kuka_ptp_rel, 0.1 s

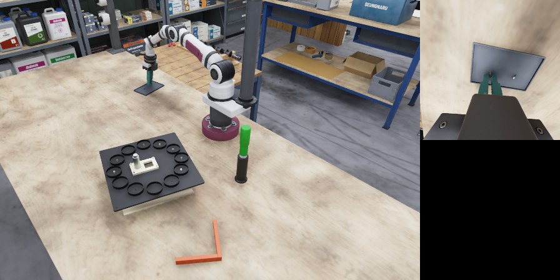R joints 92 69 51 -12 60 142, -3 -586 17, 5 -16 -99, 95 31 0, 6. Camera 798 796 810, -54 -58 -61, -74 67 1

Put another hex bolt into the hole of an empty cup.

PTP_REL {A1 0.17, A2 -0.48, A3 1.04, A4 0.86, A5 -0.35, A6 -4.18}
GRIP(3.8)
